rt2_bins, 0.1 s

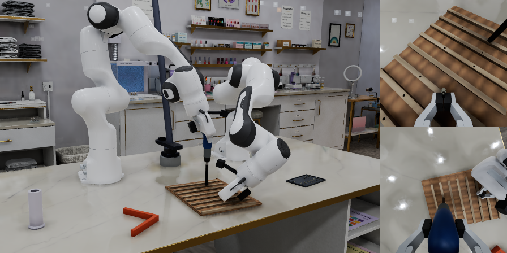R 391 -64 208, 10 33 -94, 94 -34 -2, 35. L 541 -95 32, -63 -35 -70, -49 87 0, 2. Camera 1574 -922 509, -82 54 -17, 55 84 1

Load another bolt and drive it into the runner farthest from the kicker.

0 128 128 131 128 128 128 254 128 128 128 128 128 128 245
